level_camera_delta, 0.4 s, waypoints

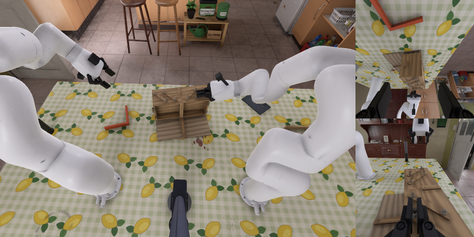R 117 606 553, -98 17 -1, -1 0 100, 6. L -326 540 582, 57 82 -2, 4 0 100, 75. Camera 796, 0 83 55, 100 0 0

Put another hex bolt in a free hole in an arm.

R501503500500500500494 L500500500
